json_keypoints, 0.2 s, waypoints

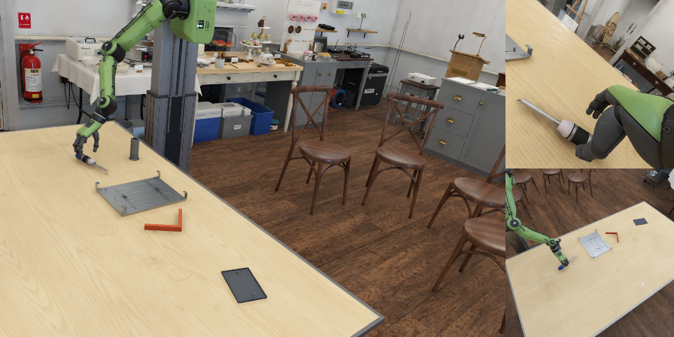R 221 -608 821, 1 -4 -100, 25 -97 4, 58, tips 15 10 124, 24 83 125, 6 83 125, -10 40 66. Base. Camera 2032 -1304 1657, -67 63 -40, 63 76 15
{"arm": {"points": [220.6, -603.3, 940.5, 211.4, -570.2, 819.1, 231.1, -645.6, 822.0], "thumb": [15.1, 10.1, 124.2], "index": [23.6, 82.9, 125.4], "middle": [6.1, 83.4, 125.1], "ring": [-9.8, 39.9, 66.3]}, "base": [0.0, 0.0, 0.000]}

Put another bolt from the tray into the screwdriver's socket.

{"arm": {"points": [220.5, -605.6, 920.3, 211.3, -570.0, 799.6, 231.1, -645.7, 801.1], "thumb": [15.2, 9.9, 124.2], "index": [23.7, 83.1, 125.4], "middle": [6.3, 83.6, 125.0], "ring": [-9.8, 40.0, 66.7]}, "base": [-0.2, 0.0, 0.001]}
